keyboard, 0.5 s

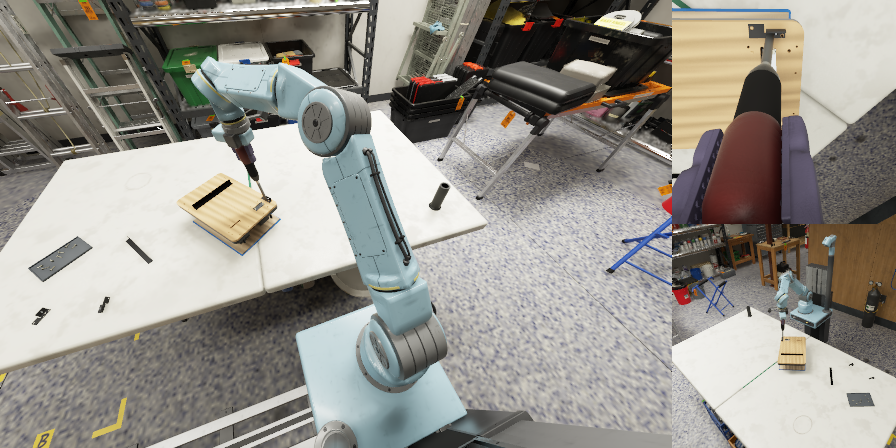R -248 391 556, 8 100 1, 94 -7 -34, 34. Base. Camera 673, 0 78 62, 100 0 0

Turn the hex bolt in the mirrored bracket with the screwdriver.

> x9
